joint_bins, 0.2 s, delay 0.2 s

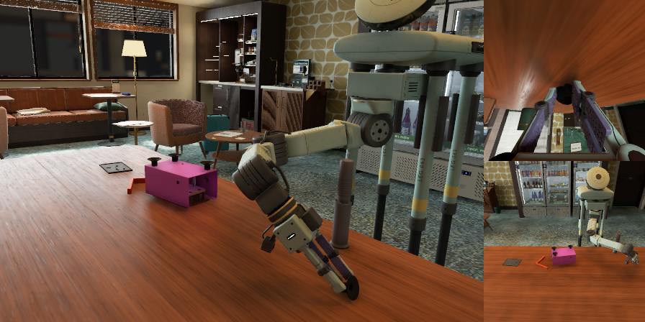R joints 19 82 -82 69 -59 81 106, 753 307 36, -35 60 -72, -86 -51 0, 27. Torso joints 581. Base. Camera 1305 698 419, -61 -76 -24, -78 62 2

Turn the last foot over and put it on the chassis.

128 130 130 126 130 131 128 58 128 128 128 128
